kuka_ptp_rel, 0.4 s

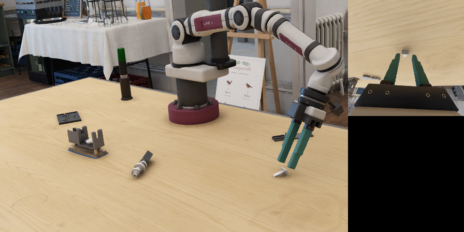R joints -82 74 42 -54 87 90, 188 513 36, 43 -17 -88, 39 92 1, 33. Camera 1064 1154 505, -62 -73 -30, -74 66 -9

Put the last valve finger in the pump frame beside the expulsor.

PTP_REL {A1 0.13, A2 1.59, A3 -0.60, A4 0.10, A5 -0.67, A6 0.44}
